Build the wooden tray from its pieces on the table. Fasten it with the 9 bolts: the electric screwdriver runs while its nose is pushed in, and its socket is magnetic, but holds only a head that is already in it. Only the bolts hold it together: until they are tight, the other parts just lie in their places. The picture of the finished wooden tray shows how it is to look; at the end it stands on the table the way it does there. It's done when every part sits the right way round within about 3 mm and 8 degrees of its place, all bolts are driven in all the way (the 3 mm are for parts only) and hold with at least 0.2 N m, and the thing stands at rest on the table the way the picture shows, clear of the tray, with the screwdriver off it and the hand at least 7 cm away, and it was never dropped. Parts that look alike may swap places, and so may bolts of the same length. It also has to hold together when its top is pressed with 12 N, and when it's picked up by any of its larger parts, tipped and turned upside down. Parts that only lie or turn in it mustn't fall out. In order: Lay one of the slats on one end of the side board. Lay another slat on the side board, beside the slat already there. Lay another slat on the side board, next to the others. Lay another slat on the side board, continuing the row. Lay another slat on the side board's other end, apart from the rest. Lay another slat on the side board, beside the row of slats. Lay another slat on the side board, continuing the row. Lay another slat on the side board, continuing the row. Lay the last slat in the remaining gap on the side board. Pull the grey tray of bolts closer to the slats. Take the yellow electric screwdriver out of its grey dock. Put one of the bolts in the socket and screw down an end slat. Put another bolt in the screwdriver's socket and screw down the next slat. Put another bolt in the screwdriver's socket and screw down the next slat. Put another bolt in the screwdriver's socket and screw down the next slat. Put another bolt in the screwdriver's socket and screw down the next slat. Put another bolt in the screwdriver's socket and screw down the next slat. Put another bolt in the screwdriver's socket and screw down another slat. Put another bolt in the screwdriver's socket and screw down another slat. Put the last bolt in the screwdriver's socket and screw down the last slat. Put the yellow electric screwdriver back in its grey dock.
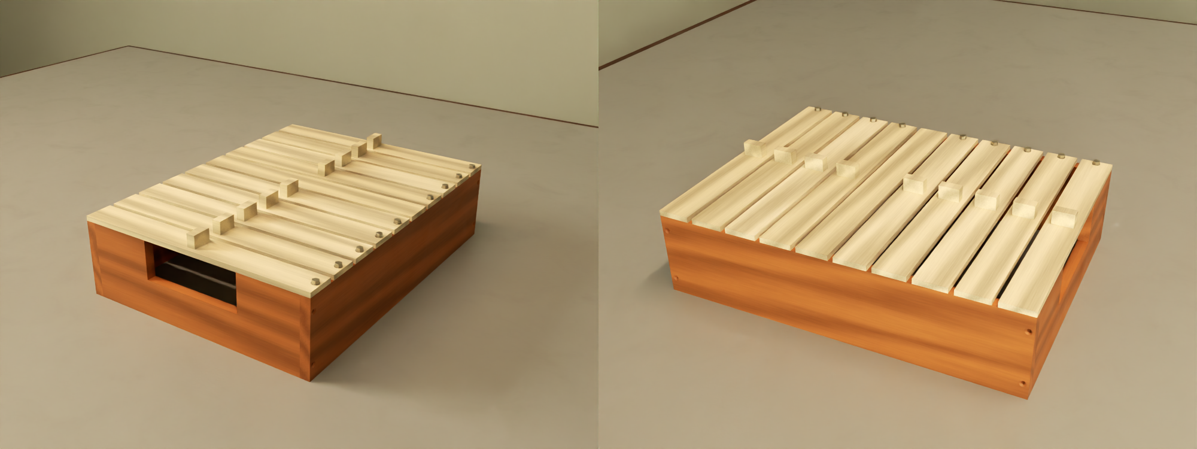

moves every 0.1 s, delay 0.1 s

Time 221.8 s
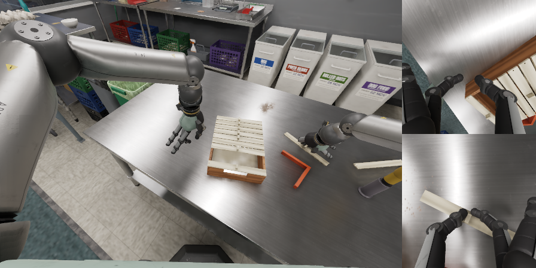C549 R630653367524586546588500453005t500488645i523602629m500511647r477603629e636552273 L491626355500600500583500556021t500520645i523397629m500481647r477397629e433526318

R499490499
R502490501499500500500t500499500m500501500
R505493498498501501500
R510495494496502503500t500498500e499495502
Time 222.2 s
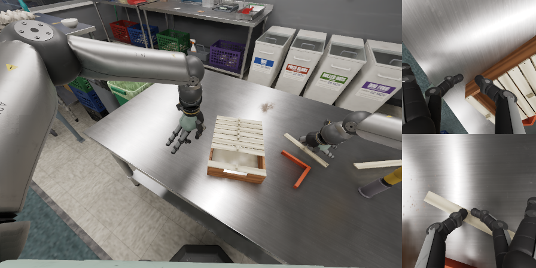C549 R631650367524586545588500453006t500488645i523602629m500511647r477603629e636551272 L491626355500600500583500556021t500520645i523397629m500481647r477397629e433526318

R519494488492504506500t500496500m500504500
R525491484489505508500t500498500m500501500
R523489483488506509500t500496500m500504500
R514486486487506509500t500498500m500501500
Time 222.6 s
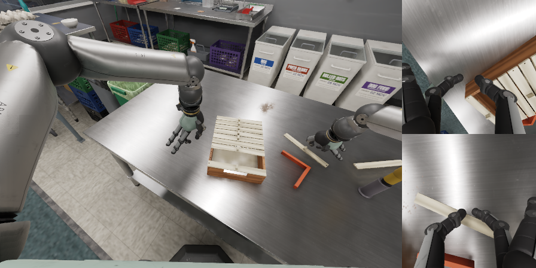C549 R640648362518593533585502448010t500485645i523602629m500513647r477603629e637549271 L491626355500600500583500556021t500520645i523397629m500481647r477397629e433527318

R498484494487507509500t500495500m500505500
R482484503486507509500
R472488510486507508500
R469492513487506507500t500498500
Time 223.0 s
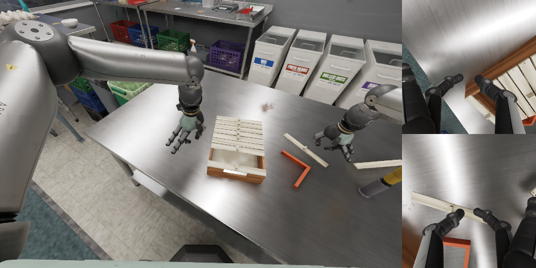C549 R637642360506599512579503439019t500481645i523602629m500518647r477603629e629546284 L491626356500600500583500556021t500520645i523397629m500481647r477397629e433527318

R476496509491504505500
R485497505494503503500
R494498500
hold
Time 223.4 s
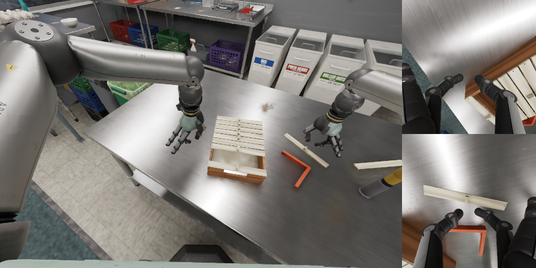C549 R629641364500600500575500434021t500480645i523602629m500518647r477603629e621546293 L491626355500600500583500556021t500520645i523397629m500481647r477397629e433526317

hold
hold
hold
hold
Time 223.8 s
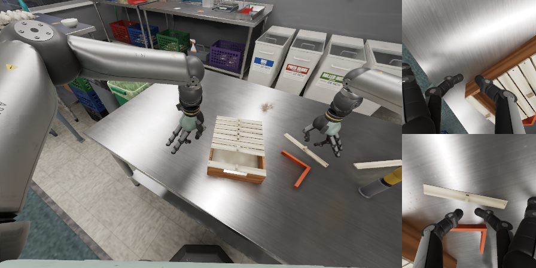C549 R629641364500600500575500434021t500480645i523602629m500518647r477603629e621546293 L491626355500600500583500556021t500520645i523397629m500481647r477397629e433526318

hold
hold
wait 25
R499501500500502500500
R499505501500505500500
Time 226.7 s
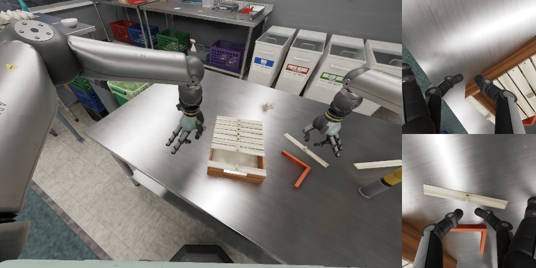C549 R629641364500600500574500433021t500480645i523602629m500518647r477603629e620546294 L491626355500600500583500556021t500520645i523397629m500481647r477397629e433526318

R499511502500510500500
R500516503500515500500
R500518502500515500500
R500517502500513500500
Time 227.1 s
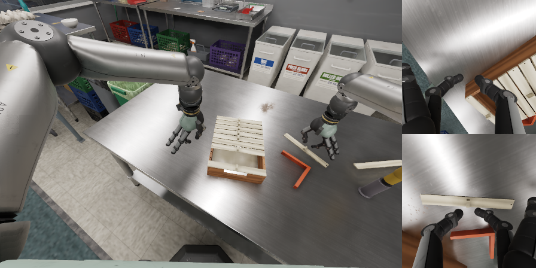C549 R629648365500600499561500420021t500480645i523602629m500518647r477603629e618551296 L491626355500600500583500556021t500520645i523397629m500481647r477397629e433526318

R500514501501508499500
R500511499501504499500
R499507498
R499504498500500500500
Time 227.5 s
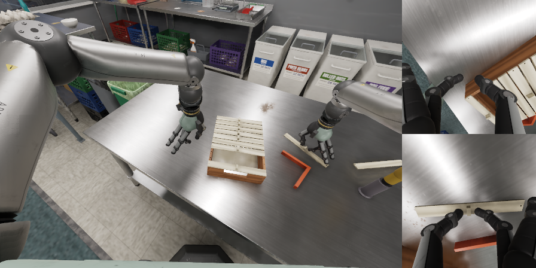C549 R629653366500600500554500416021t500480645i523602629m500518647r477603629e616555297 L491626355500600500583500556021t500520645i523397629m500481647r477397629e433526318

hold
hold
Rt500501500m500498500
Rt500504500m500495500
Rt500505500m500494500
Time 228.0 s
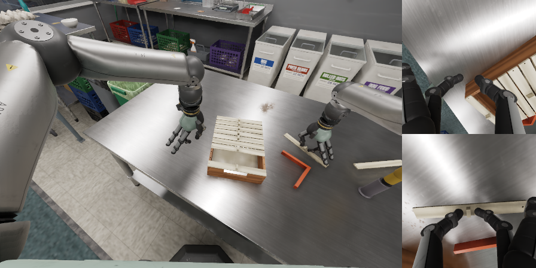C549 R629654366500600500554500416019t500480645i523602629m500517647r477603629e616555298 L491626355500600500583500556021t500520645i523397629m500481647r477397629e433526318

Rt500505500m500494500
Rt500505500m500494500
Rt500505500m500494500
Rt500505500m500494500
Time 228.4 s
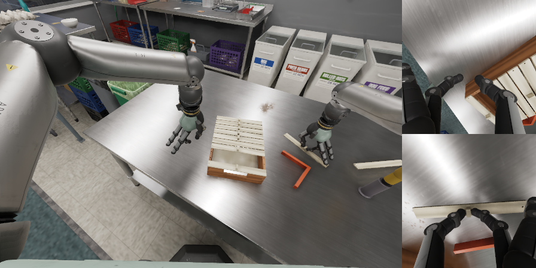C549 R629654366500600500554500416007t500486645i523602629m500510647r477603629e616555298 L491626355500600500583500556021t500520645i523397629m500481647r477397629e433526318

R499499499t500505500m500497500
Rt500504498i500499501m500493497r500499500
Rt500508496i500495505m500486493r500497503
Rt500512494i500494505m500479489r500494505
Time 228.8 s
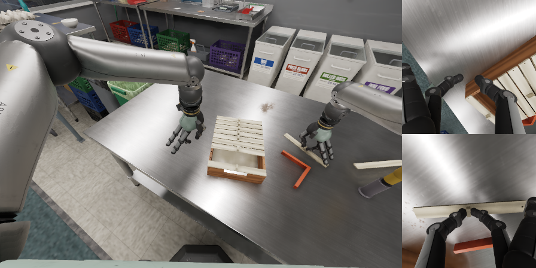C549 R629654366500600500554499416003t500488645i523601630m500509647r477601630e616555298 L491626355500600500583500556021t500520645i523397629m500481647r477397629e433526318

Ri500494505r500494505
Rt500512495i500494505r500492506
Ri500494505r500494505
Ri500493505r500497502
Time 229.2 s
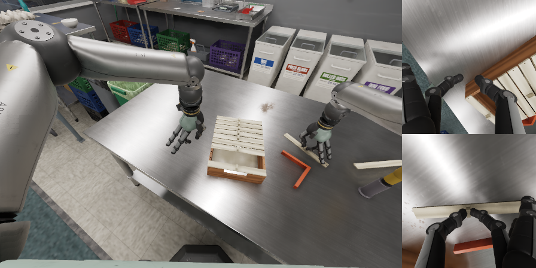C549 R629654366500600500554500416002t500488645i523594636m500508647r477590639e616555298 L491626355500600500583500556021t500520645i523397629m500481647r477397629e433526318

Rr500499501
hold
Ri500497502r500498501
Ri500497502r500499501
Rr500499501
Rr500498501
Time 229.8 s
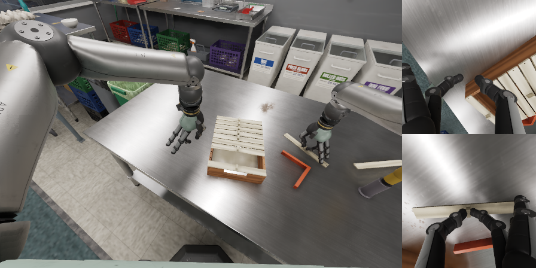C549 R629654366500600500554500416002t500488645i523587641m500508647r477588640e616555298 L491626355500600500583500556021t500520645i523397629m500481647r477397629e433526318

Rr500499500
Rr500501499
R499498499
R499495499
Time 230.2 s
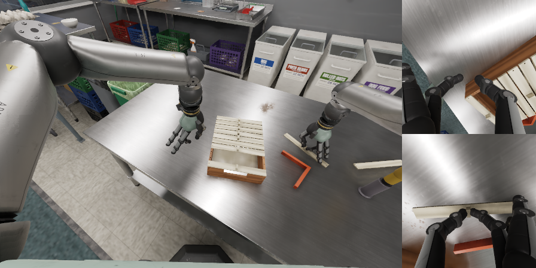C549 R629654366500600500554500416002t500488645i523586642m500508647r477584643e616555298 L491626355500600500583500556021t500520645i523397629m500481647r477397629e433526318

R498491498500501500500
R496483497500504500500
R492476496500507500500
R485473495500514500500
